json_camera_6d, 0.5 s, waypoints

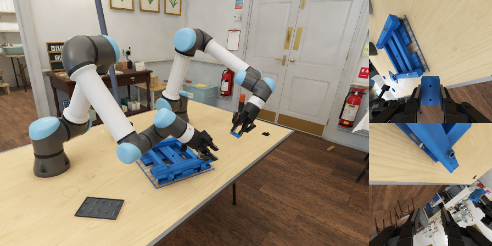R 122 124 968, 72 51 46, 14 -76 63, 42. L 261 41 1138, -55 83 3, 81 52 28, 32. Camera 624, 4 -92 -38
{"right": {"position": [0.122, 0.124, 0.968], "rotation": [-0.676, 0.395, 0.622, 0.136, -0.763, 0.632], "gripper": 0.042}, "left": {"position": [0.261, 0.041, 1.138], "rotation": [-0.216, -0.174, 0.961, 0.806, 0.524, 0.276], "gripper": 0.032}}

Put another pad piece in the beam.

{"right": {"position": [0.122, 0.123, 0.968], "rotation": [-0.676, 0.396, 0.622, 0.135, -0.763, 0.632], "gripper": 0.042}, "left": {"position": [0.181, 0.046, 1.061], "rotation": [-0.302, -0.114, 0.946, 0.660, 0.692, 0.294], "gripper": 0.023}}
